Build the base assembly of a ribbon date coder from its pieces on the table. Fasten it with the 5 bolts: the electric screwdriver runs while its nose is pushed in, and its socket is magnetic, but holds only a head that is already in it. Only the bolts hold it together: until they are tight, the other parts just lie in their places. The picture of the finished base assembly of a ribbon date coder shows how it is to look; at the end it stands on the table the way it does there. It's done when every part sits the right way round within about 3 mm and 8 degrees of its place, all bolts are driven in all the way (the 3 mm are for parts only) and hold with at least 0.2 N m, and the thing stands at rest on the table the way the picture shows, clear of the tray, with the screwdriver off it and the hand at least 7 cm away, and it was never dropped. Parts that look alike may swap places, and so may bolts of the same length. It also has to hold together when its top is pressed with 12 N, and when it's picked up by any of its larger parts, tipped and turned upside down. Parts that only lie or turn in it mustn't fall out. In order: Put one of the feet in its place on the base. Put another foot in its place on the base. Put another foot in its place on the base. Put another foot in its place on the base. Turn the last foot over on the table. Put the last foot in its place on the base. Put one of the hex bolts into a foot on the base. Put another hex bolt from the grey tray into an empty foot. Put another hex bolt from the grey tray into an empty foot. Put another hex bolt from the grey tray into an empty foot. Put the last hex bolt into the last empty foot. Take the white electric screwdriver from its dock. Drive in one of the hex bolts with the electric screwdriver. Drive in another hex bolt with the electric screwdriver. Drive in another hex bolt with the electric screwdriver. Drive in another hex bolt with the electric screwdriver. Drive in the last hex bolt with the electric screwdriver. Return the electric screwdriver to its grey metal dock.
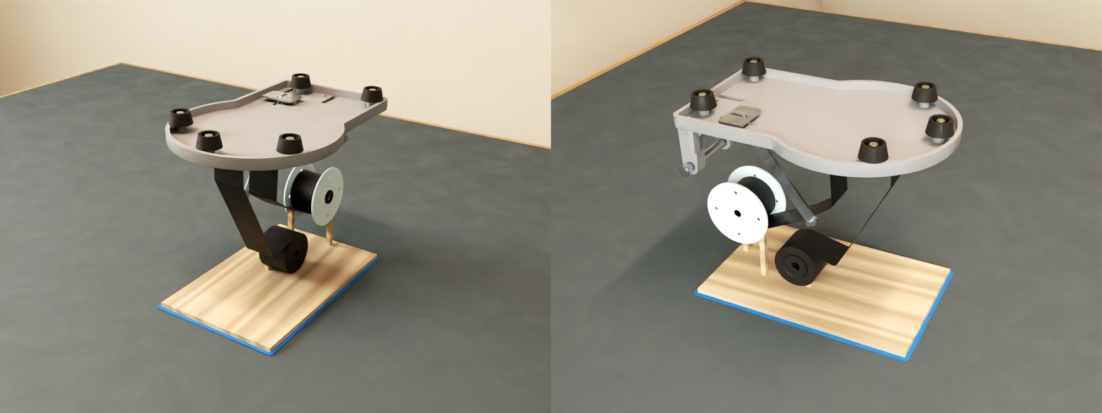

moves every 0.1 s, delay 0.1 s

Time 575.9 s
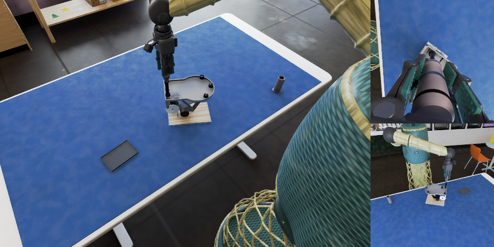C552 R475659440500600499455500589034e590570458

hold
hold
hold
hold
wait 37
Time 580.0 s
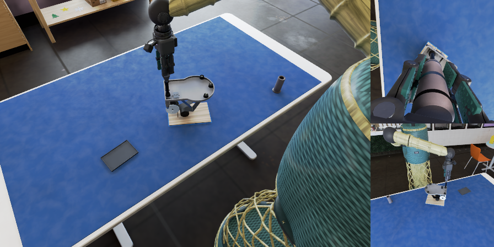C552 R475659440500600499455501590034e590570458

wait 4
R500500500
R500499500
R500498499
R500497499
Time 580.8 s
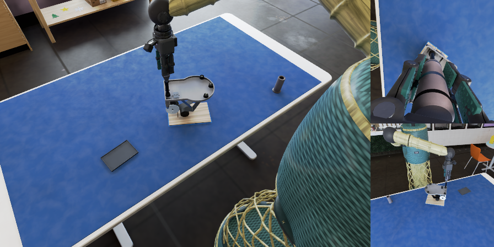C552 R475659440500600499455501590034e590570458

R500495499
R500493500
R500493500
R500495500
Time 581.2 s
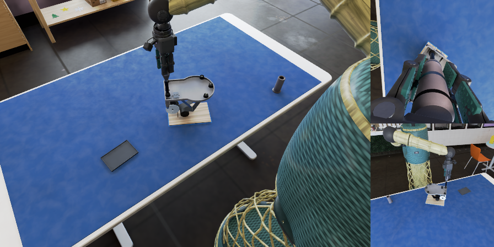C552 R475657440500600499455501589034e590569458

R500496500
R500495500
hold
hold
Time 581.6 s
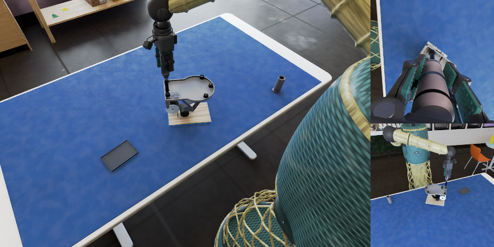C552 R475656440500600499455501590034e590569458

hold
hold
hold
hold
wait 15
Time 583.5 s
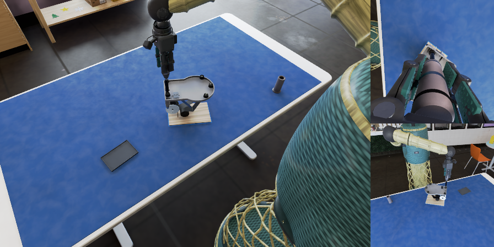C552 R475656440500600499455501590034e591569458

hold
hold
hold
hold
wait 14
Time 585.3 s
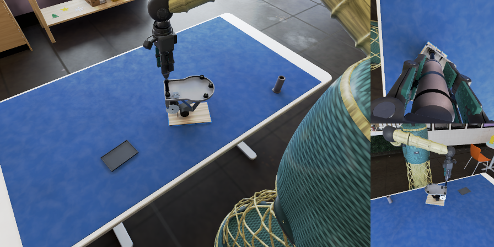C552 R475656440500600499455501590034e591569458

hold
hold
hold
hold
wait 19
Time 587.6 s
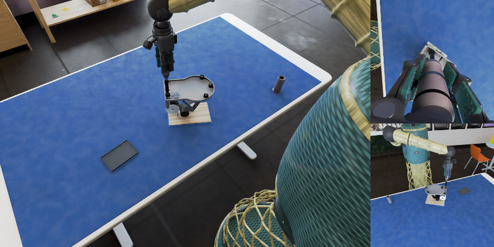C552 R475656440500600499455501590034e591569458

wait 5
R500499499
R500500499
R500501500
R500501500
R500501499
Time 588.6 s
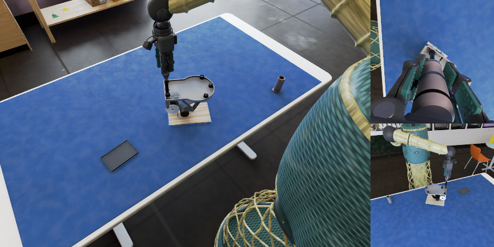C552 R475656440500600499455501589034e590569458

hold
R500500499e500504503
R501500500
hold
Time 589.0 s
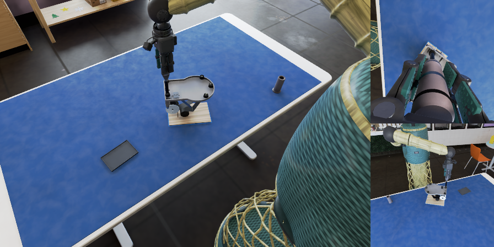C552 R475657440500600499455501589034e590570458

hold
R500499499
hold
hold
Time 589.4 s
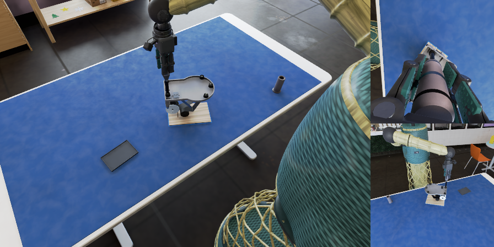C552 R475657440500600499455501590034e590570459

hold
hold
R500498499
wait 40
R500497499
R500497500
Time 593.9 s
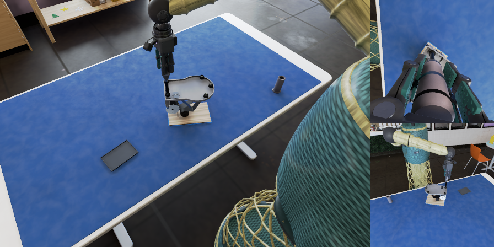C552 R475657440500600499455501590034e590570459

hold
R500499501
R500499502
hold
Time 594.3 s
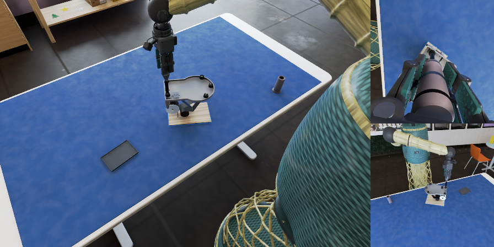C552 R475657440500600499455501589034e590570459

R500498501
R500498501
R500499501
R500499501
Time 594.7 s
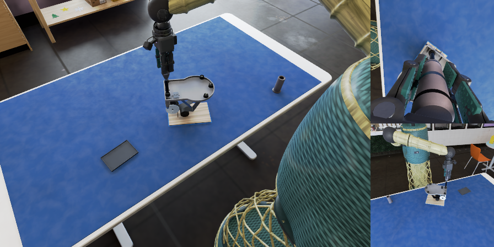C552 R475657441500600499455501590034e590570459

R501499502
hold
R500498501
hold
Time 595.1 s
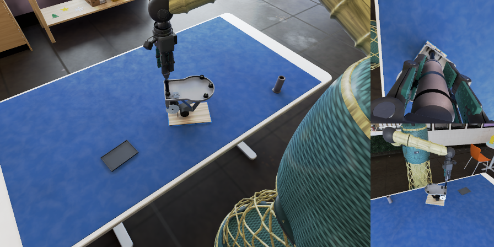C552 R475657442500600499455501590034e591570459

hold
hold
hold
hold
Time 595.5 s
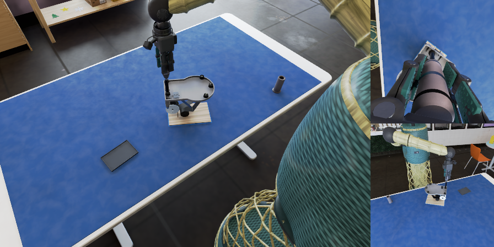C552 R475657442500600499455501590034e590570459

hold
hold
hold
hold
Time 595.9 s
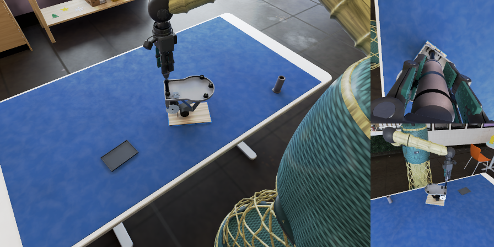C552 R475657442500600499455501590034e591570459

hold
hold
hold
hold
hold
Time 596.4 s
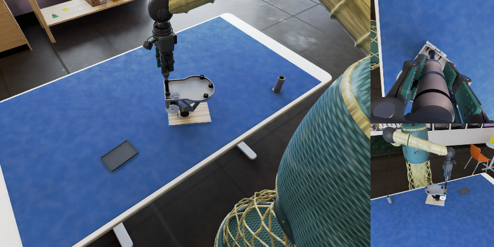C552 R475657442500600499455501590034e591570459

hold
hold
hold
hold
